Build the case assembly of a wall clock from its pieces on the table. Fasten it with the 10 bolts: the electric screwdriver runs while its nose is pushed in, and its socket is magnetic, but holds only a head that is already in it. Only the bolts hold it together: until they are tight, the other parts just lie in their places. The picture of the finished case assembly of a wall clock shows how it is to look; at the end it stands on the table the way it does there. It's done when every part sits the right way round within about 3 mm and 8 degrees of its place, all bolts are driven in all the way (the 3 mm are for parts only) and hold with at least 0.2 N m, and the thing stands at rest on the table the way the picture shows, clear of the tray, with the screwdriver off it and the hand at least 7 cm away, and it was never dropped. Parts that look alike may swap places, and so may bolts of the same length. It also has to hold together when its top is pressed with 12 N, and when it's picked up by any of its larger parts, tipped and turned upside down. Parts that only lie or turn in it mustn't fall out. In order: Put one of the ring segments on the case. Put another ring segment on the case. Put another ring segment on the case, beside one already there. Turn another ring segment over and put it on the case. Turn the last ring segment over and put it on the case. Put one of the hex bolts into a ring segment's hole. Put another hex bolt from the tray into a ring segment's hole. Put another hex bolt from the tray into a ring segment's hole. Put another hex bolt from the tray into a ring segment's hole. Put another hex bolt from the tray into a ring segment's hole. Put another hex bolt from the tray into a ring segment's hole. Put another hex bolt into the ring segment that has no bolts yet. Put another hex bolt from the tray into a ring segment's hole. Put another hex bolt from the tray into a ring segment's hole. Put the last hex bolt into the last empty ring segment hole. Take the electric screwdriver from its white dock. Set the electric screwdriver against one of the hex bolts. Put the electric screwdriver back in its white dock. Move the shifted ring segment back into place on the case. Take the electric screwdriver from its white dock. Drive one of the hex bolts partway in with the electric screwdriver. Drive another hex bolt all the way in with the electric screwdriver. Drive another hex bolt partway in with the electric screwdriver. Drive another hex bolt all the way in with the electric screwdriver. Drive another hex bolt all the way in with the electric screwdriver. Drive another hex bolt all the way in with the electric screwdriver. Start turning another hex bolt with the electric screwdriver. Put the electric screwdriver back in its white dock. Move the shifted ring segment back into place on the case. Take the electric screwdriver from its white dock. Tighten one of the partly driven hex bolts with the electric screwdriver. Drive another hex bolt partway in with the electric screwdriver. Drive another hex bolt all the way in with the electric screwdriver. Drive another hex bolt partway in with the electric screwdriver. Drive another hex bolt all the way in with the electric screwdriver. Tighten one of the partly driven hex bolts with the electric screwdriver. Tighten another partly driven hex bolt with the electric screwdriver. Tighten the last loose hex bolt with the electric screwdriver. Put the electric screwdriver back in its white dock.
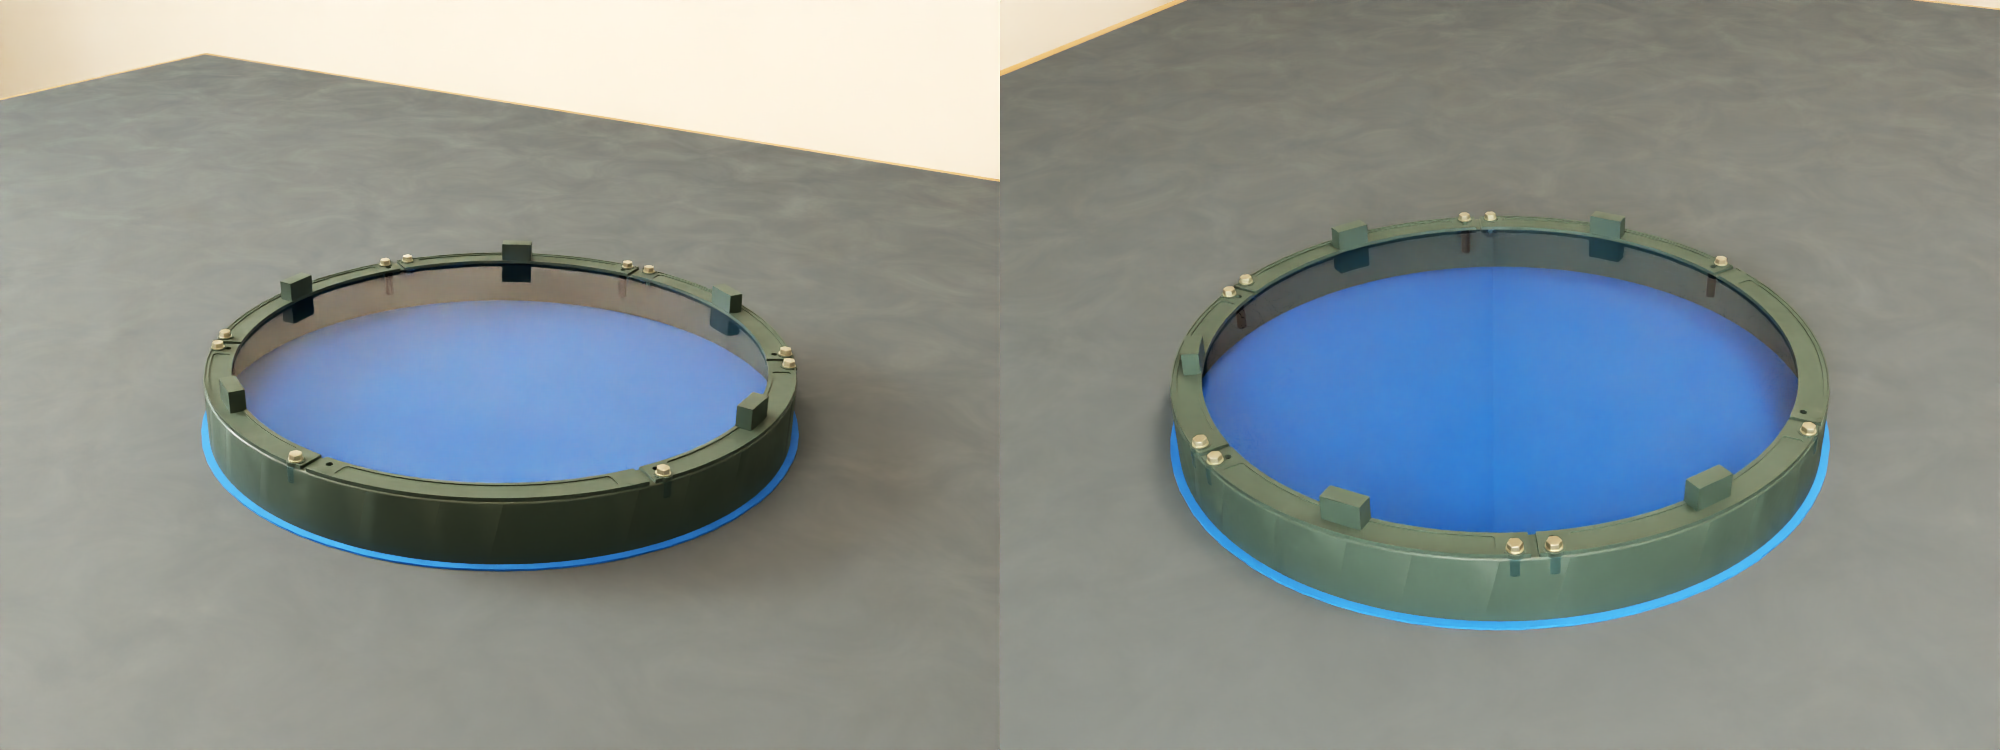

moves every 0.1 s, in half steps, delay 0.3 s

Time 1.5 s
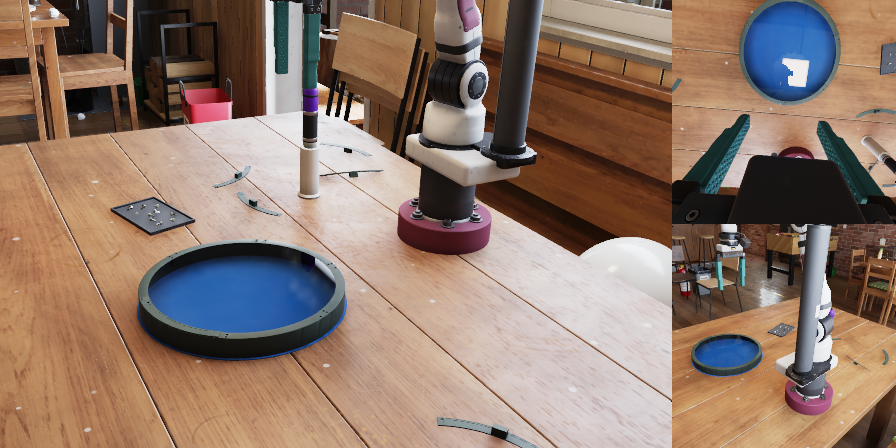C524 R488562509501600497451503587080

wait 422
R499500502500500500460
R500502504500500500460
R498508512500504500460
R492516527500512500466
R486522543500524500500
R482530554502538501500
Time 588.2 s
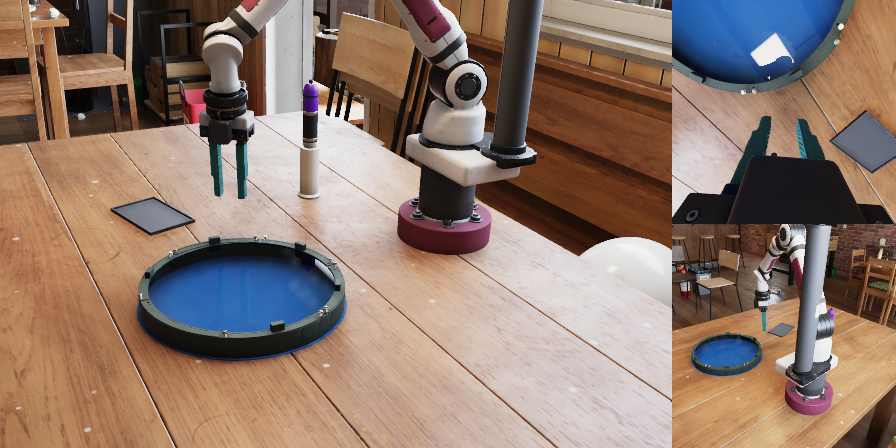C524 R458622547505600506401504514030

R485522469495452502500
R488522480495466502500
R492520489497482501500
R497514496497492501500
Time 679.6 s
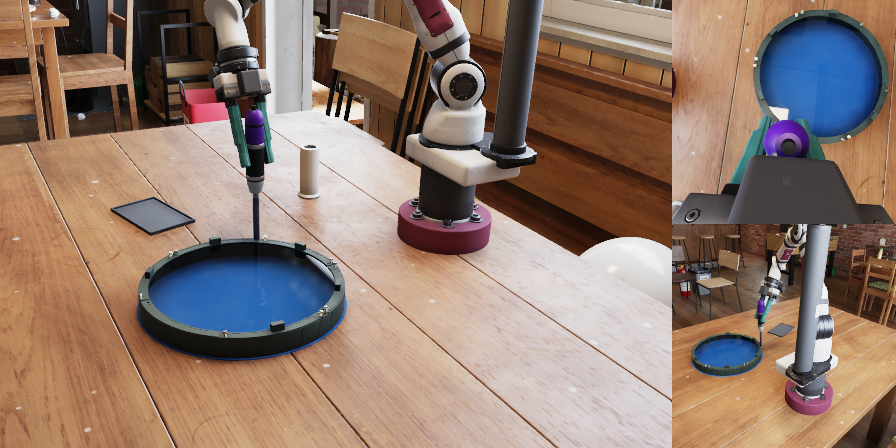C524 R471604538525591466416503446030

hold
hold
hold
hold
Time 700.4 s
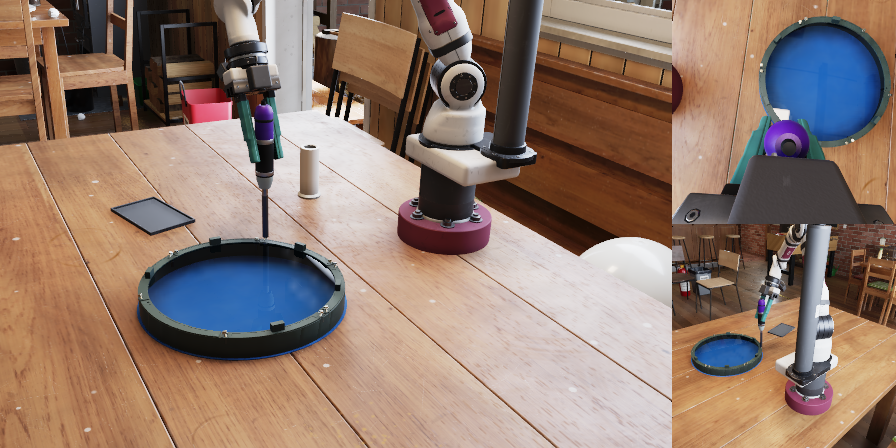C524 R475602538525591466416503446030

hold
R500508500
hold
hold
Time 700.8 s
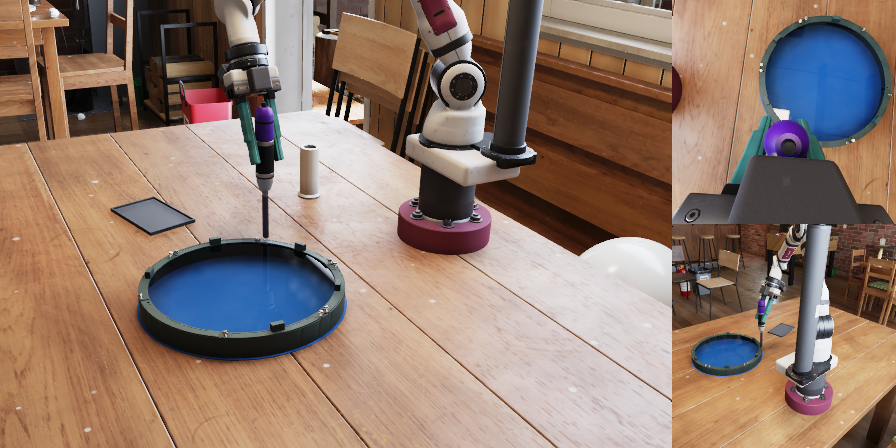C524 R475603538525590465415503447030

hold
hold
hold
hold
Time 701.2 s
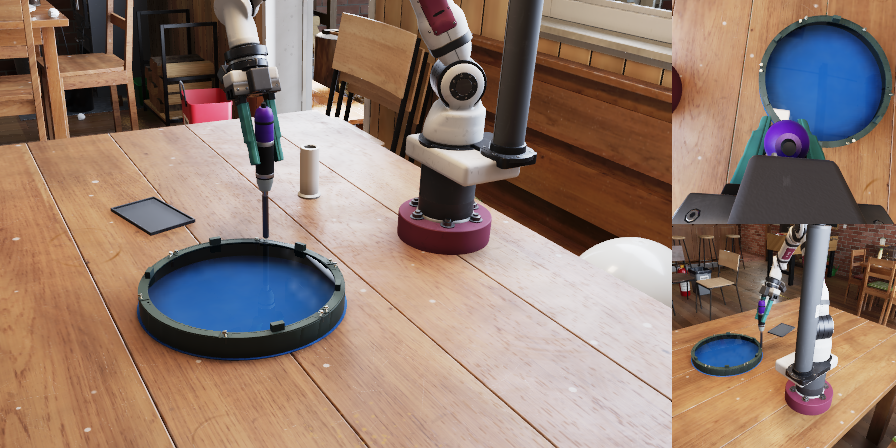C524 R475603538525590465415503447030

hold
hold
hold
hold
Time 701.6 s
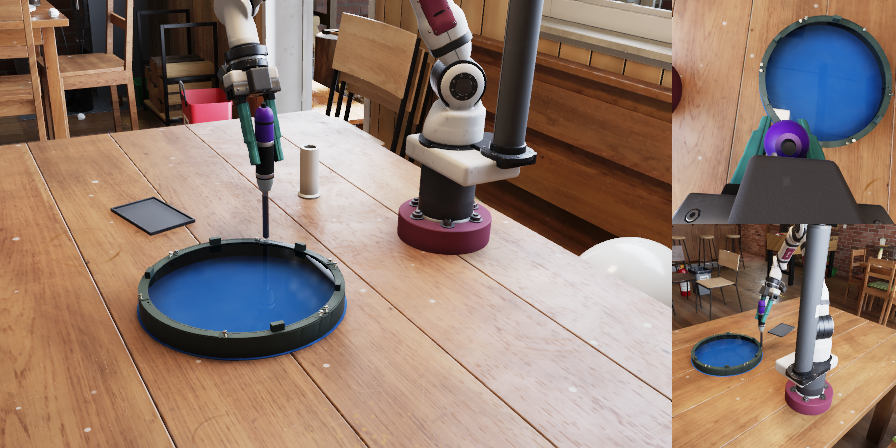C524 R475603538525590466415503447030

R498502499
R498482499
R499462497
R501458498
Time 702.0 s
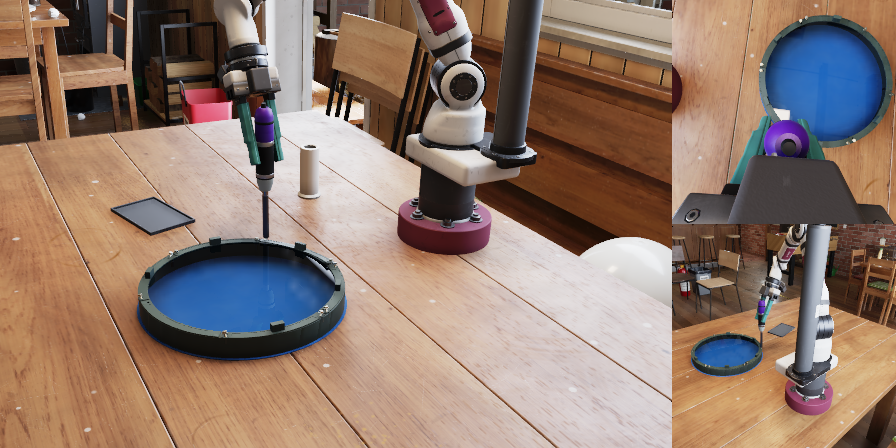C524 R475603538525590466415503447030

R501466498
R504484493500500500500
R506500489
R505514491
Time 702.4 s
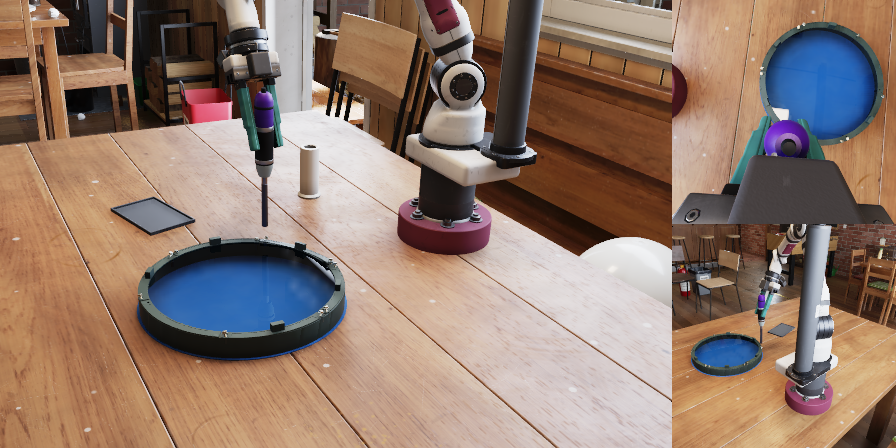C524 R475596538524591466415503447030

R502520496
R503514499
R500506500
hold
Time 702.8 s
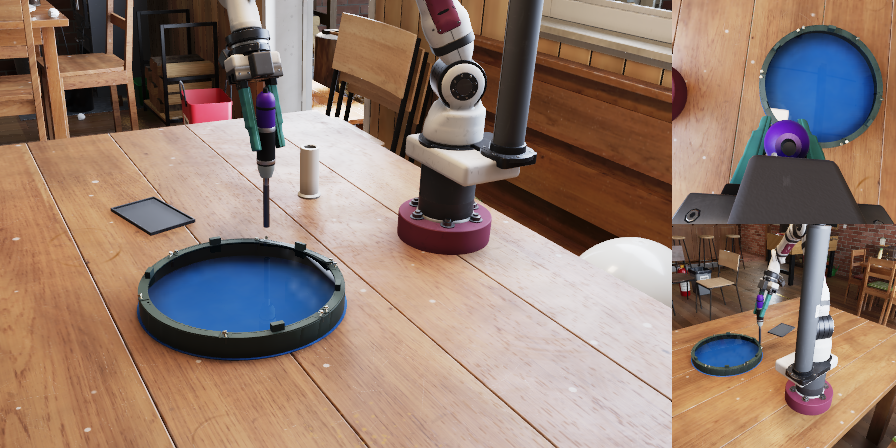C524 R476597536524591466416503447030

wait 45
R502498501
R506500506498500504500
R510502510495500509500
R516504513495500513500
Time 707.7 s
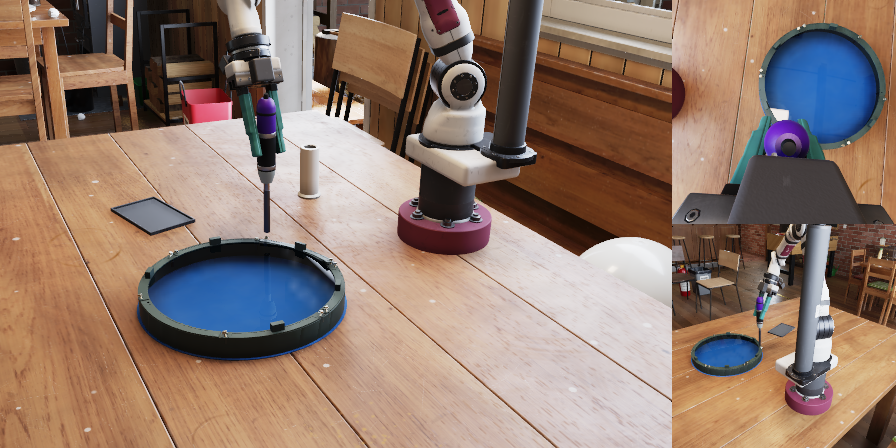C524 R476599536524591466416502447030

R517506516494500515500
R515508515495500513500
R511508513497500510500
R507506508497500505500
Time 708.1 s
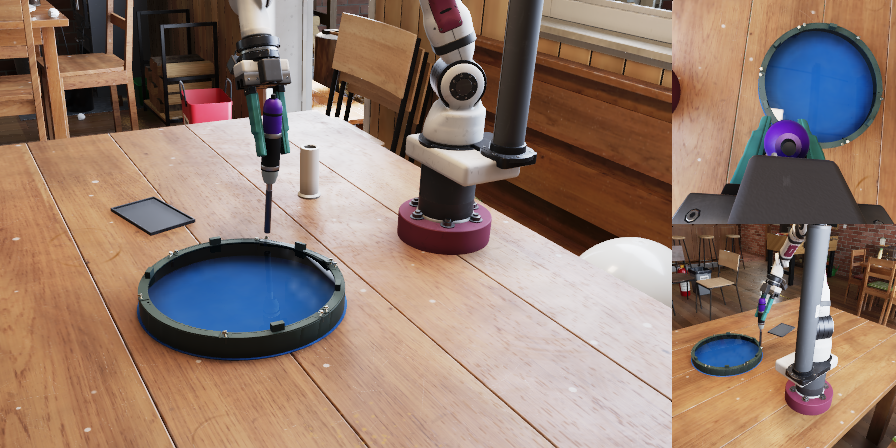C524 R478600538519591463416496447030

R503506504
R500506500
R500506500
R500508500499498502500
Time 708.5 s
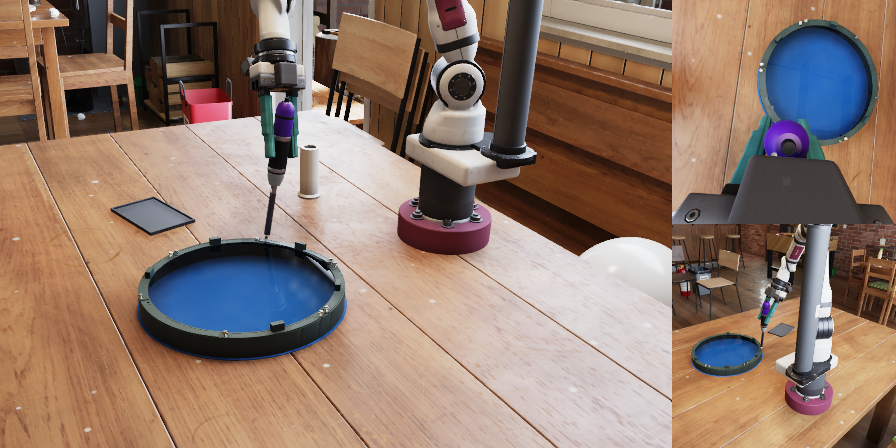C524 R480602540511591460416487447030

R501508498
R503508499
R503508499499500502500
R503506499
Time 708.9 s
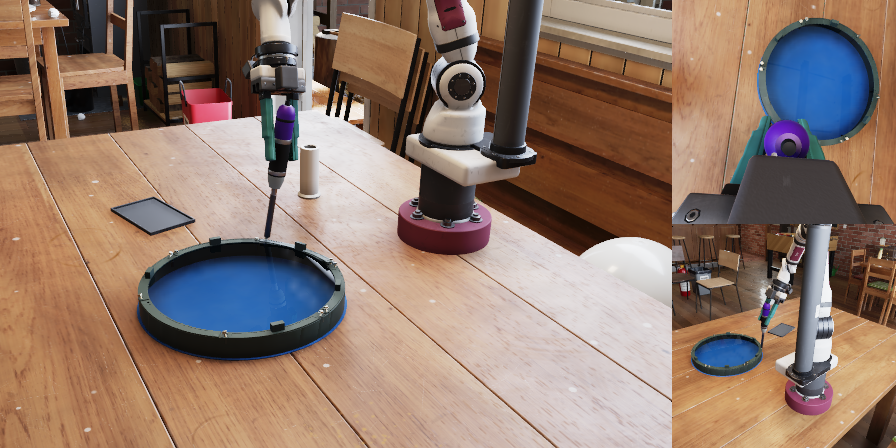C524 R480603540511591460416487447030

R503506499500500500500
hold
R498506499
R493504496501500494500
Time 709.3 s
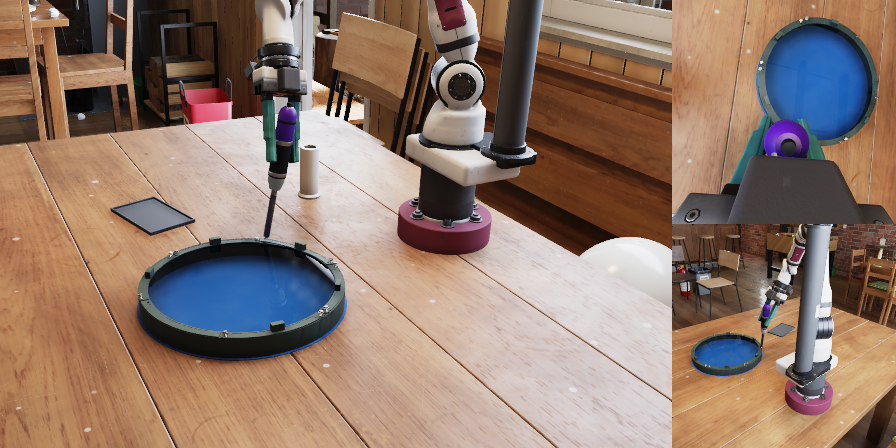C524 R481604540510591459417485447030

R486504492504500488500
R482504490505500487500
R481504492505500487500
R484506491507500488500
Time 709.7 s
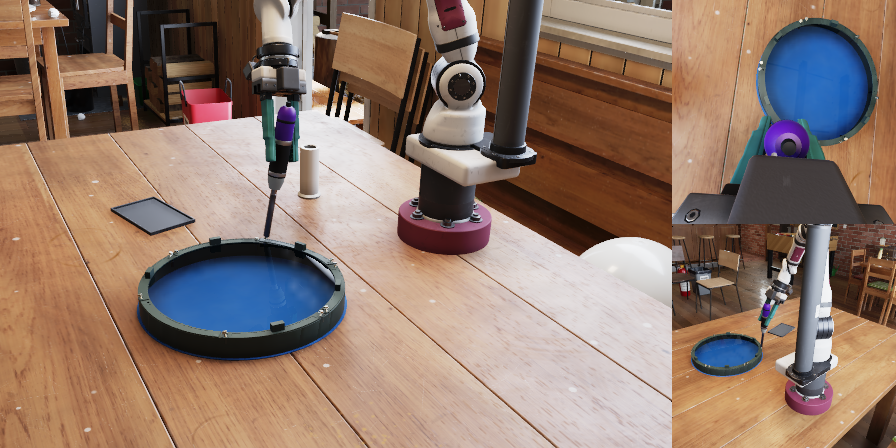C524 R480603540511591460416487447030

R486508492506500489500
R491508495504502493500
R496508495502502496500
R499508497501500498500
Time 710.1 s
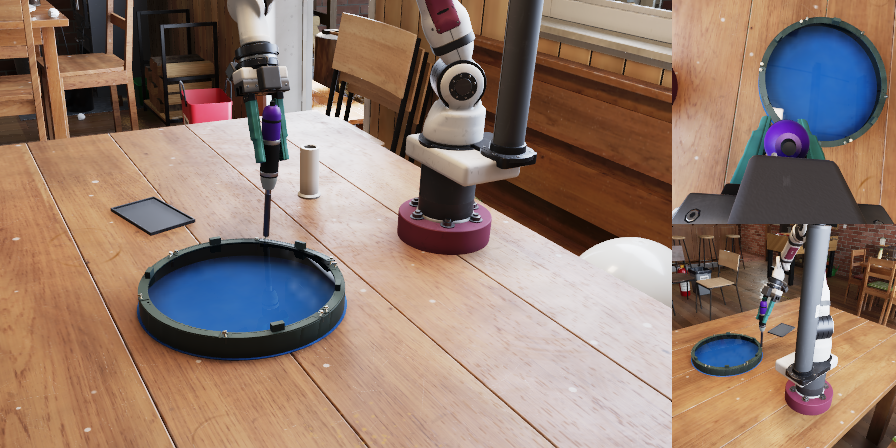C524 R476603539521591464416498446030

hold
hold
hold
hold
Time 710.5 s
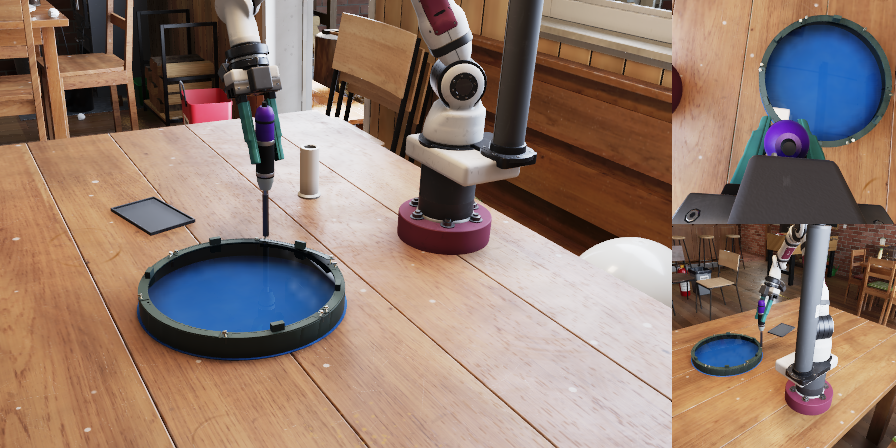C524 R475603538525591466416503446030

hold
hold
hold
hold
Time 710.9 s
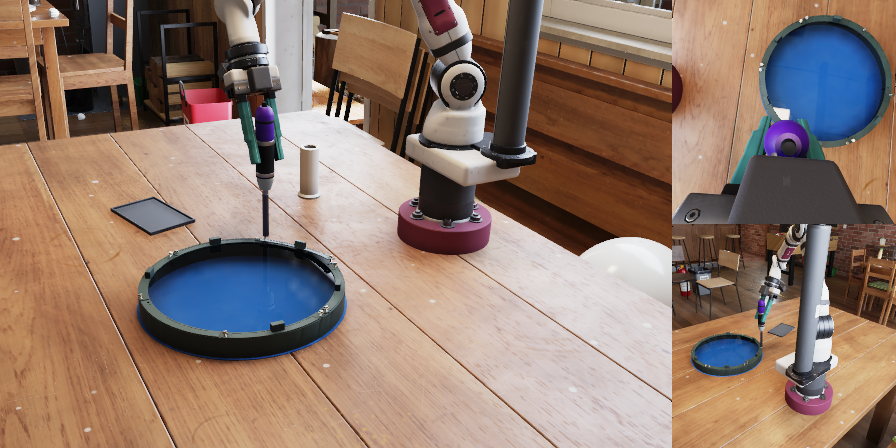C524 R475603538525591466416503446030

hold
hold
R501498498
R500476500
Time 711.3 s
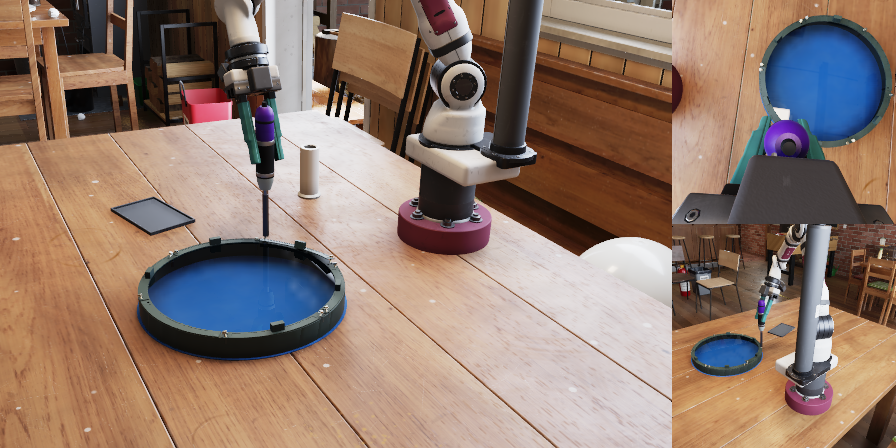C524 R475603538525591466416503446030

R500462500
R500462500
R502474496
R503490490
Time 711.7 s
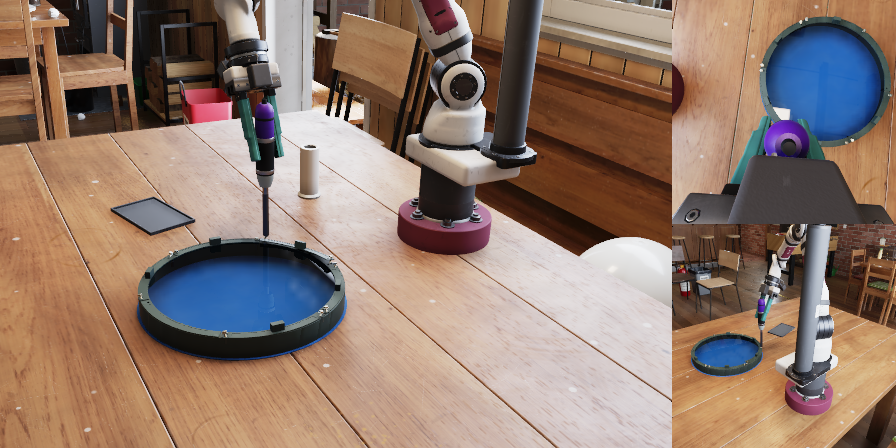C524 R475601538525591466416503446030

R504506488
R502518492
R501518498
R500510500
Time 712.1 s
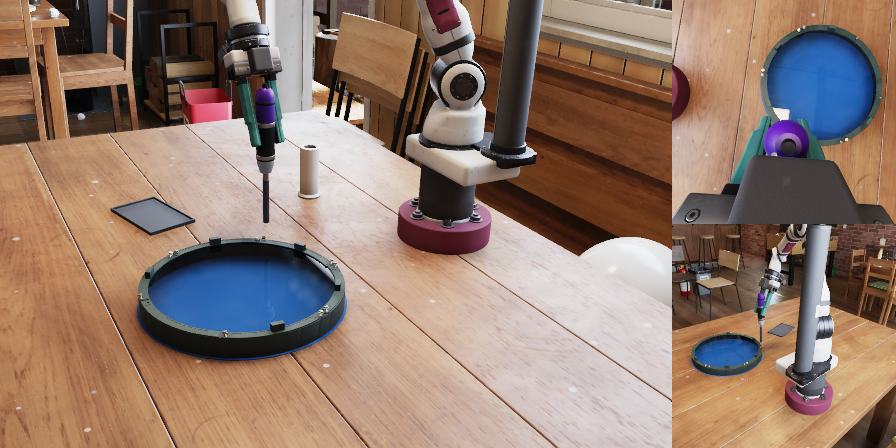C524 R475595537525591466416503446030

hold
hold
hold
hold
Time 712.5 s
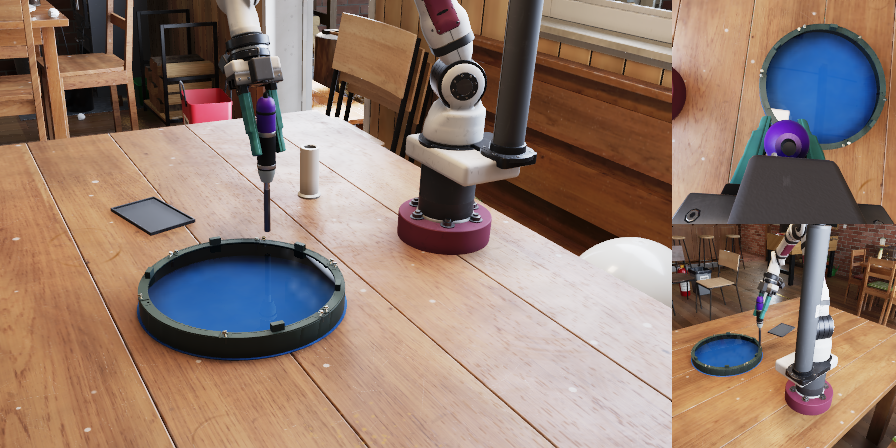C524 R476599536525591466416503446030

hold
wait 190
R497500496503500499500
R493502492506500497500
R488504484513500493500
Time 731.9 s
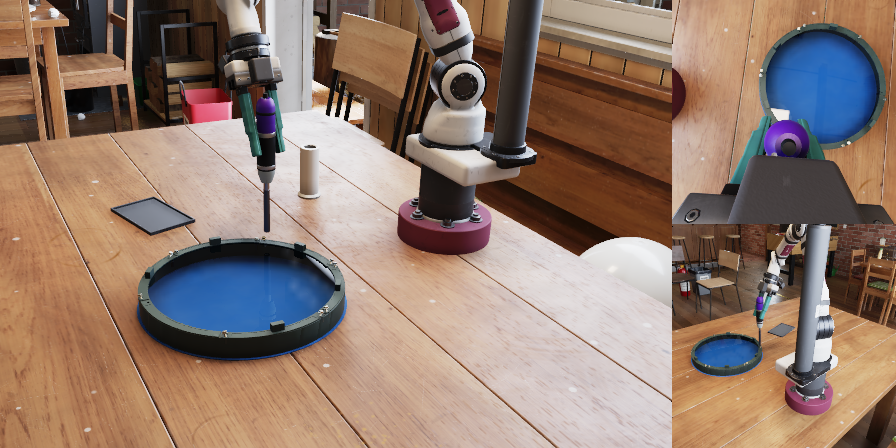C524 R476599536525591466416503446030

R484506480518500492500
R483508477521500491500
R484510480517502493500
R487510486512502495500
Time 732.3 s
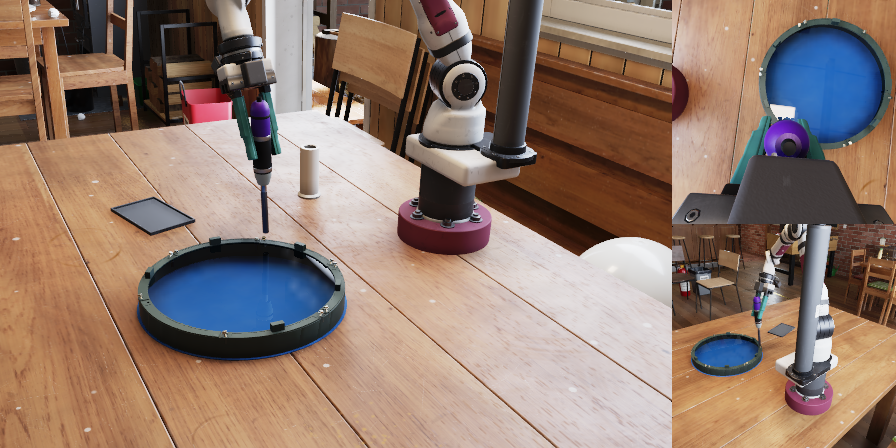C524 R473600533529592475416512447030

R493508492506500497500
R497504496
hold
R500498500500500500500
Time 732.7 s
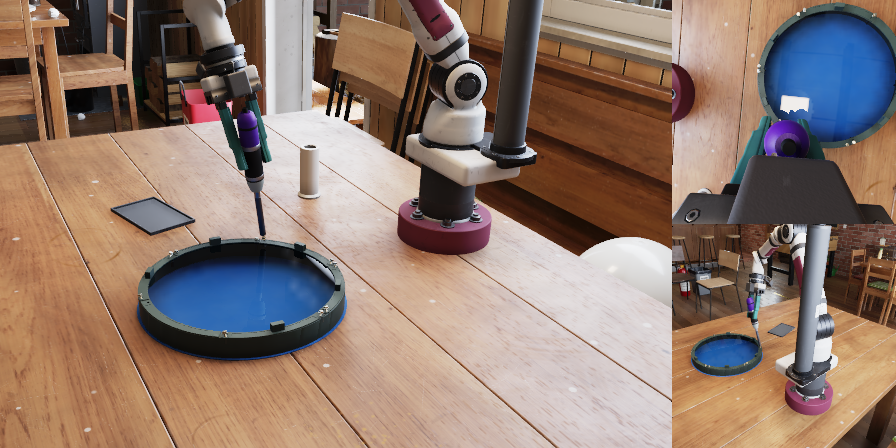C524 R471602530533593484416521449030

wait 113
R502498501
hold
R502500501501500498500
hold
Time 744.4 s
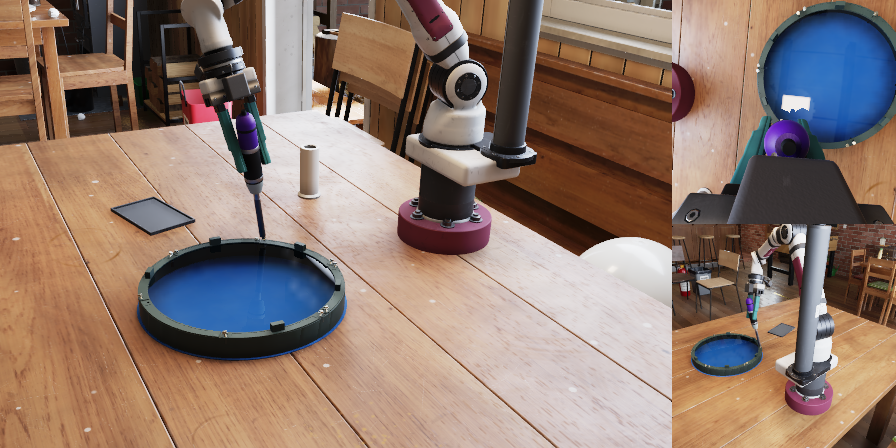C524 R471602530533593484417521449030

hold
hold
hold
hold
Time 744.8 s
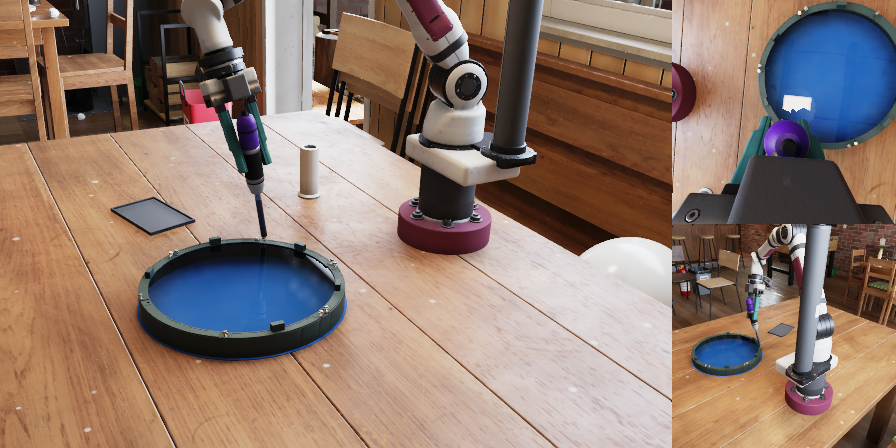C524 R471602530534593485417522449030

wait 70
R500502500
R500504500
R501506503
R501508503
R503510504
R504508502
hold
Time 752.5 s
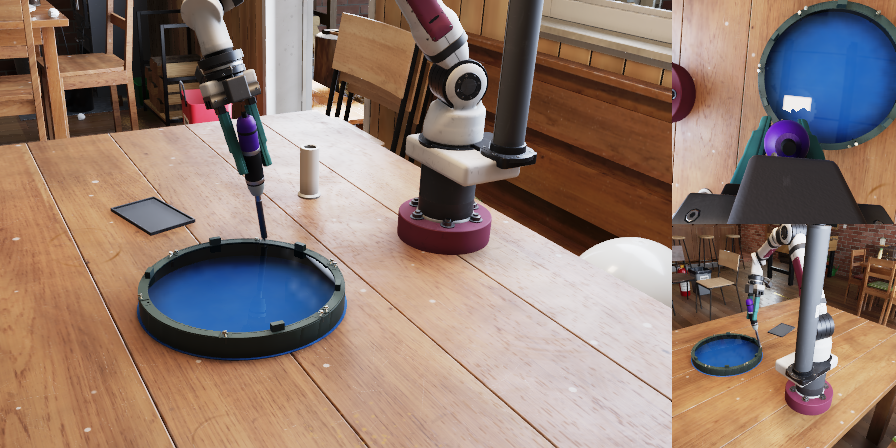C524 R471603530534593485417522449030

hold
hold
R502506501
hold
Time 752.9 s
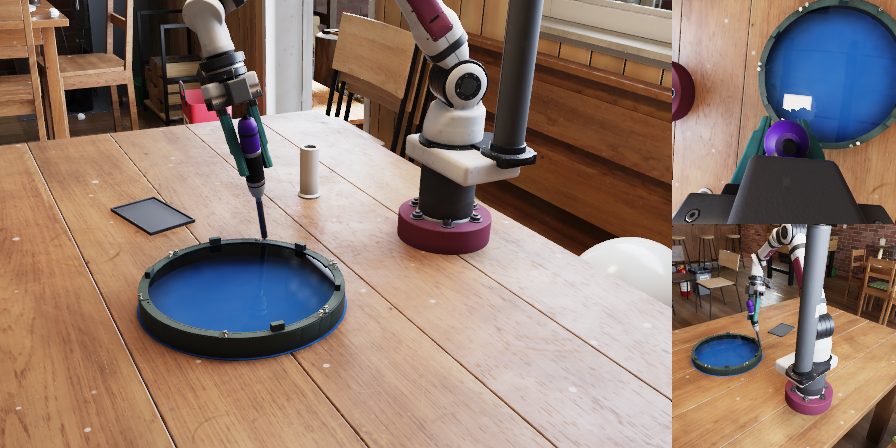C524 R471604531534593485417522449030

R500506500
hold
hold
hold
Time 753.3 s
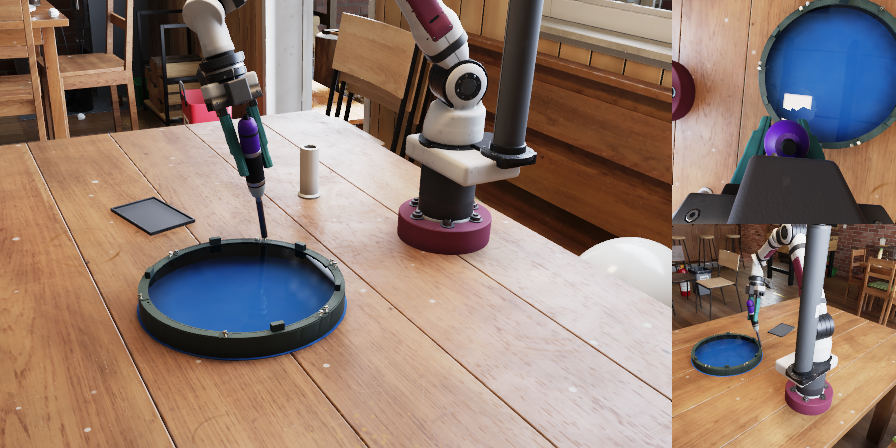C524 R471604531534593486417522449030

hold
hold
hold
hold
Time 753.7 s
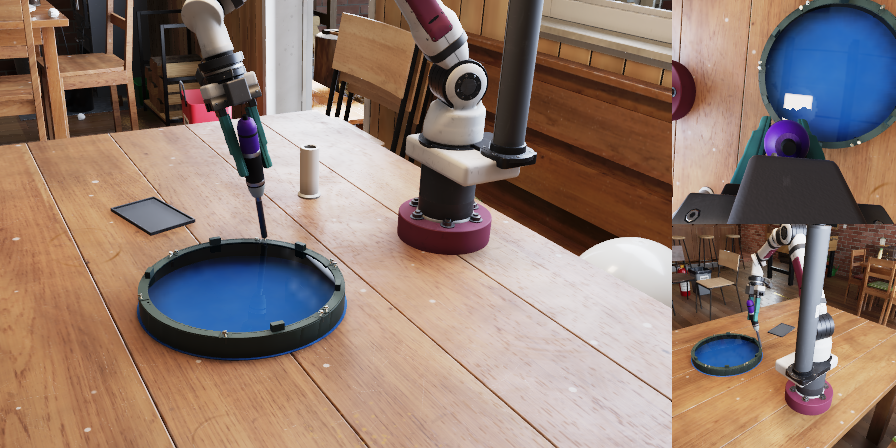C524 R471604531534593486417523449030

hold
hold
hold
hold
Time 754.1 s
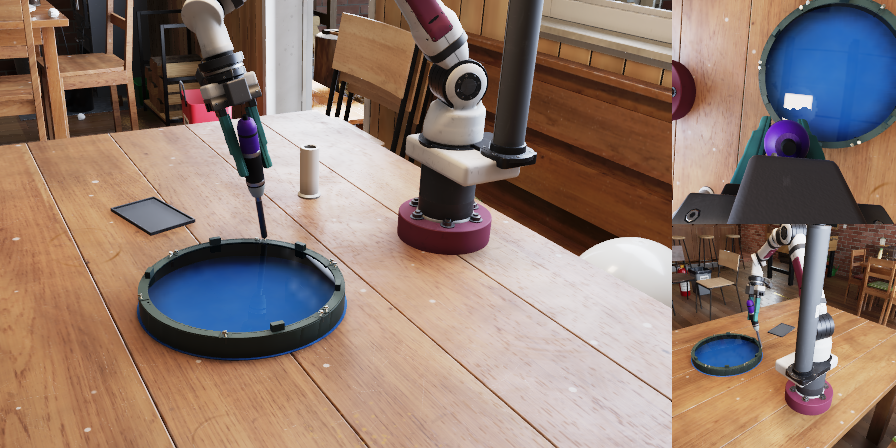C524 R471604531534593486417523449030

hold
hold
hold
R502504496
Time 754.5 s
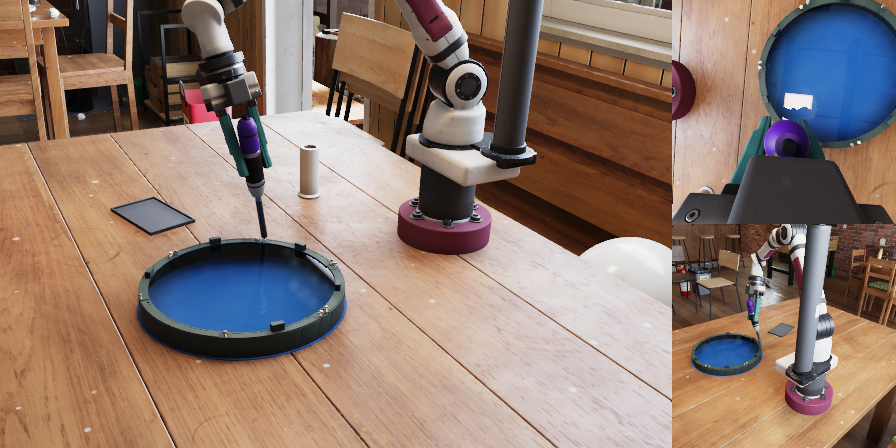C524 R471604531534593486417523449030

R504504497
hold
hold
R503504499
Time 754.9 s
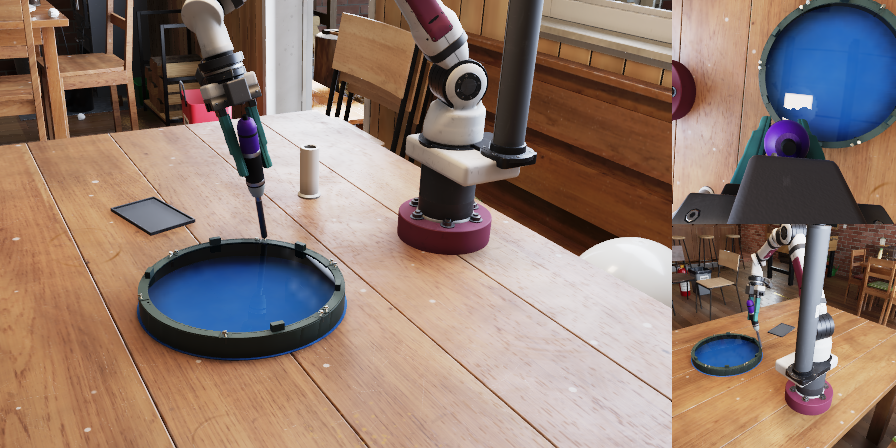C524 R471604531534593486417523449030

hold
R501504498
hold
R499504497
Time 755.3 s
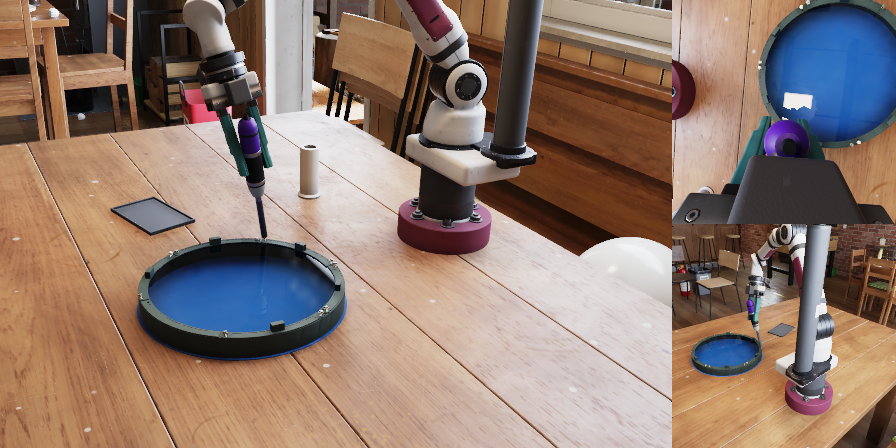C524 R471604531533593486417522449030

hold
R502506496
hold
hold
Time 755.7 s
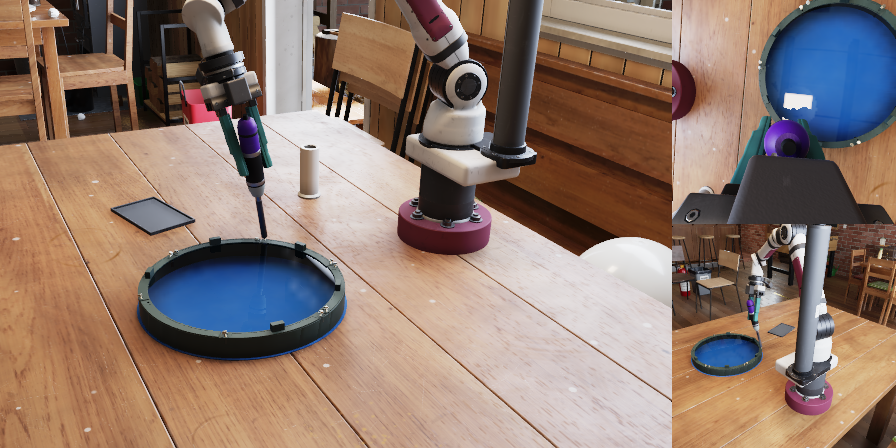C524 R471604531534593486417523449030

hold
hold
hold
hold
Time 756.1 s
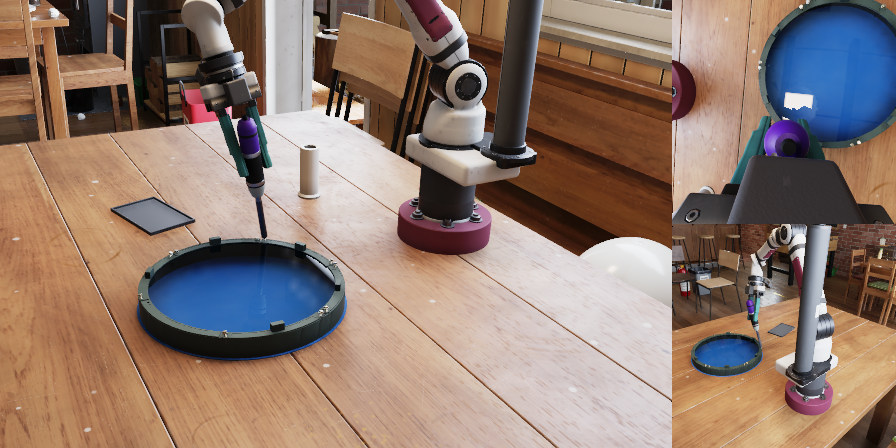C524 R471604531534593486417523449030

hold
hold
hold
hold
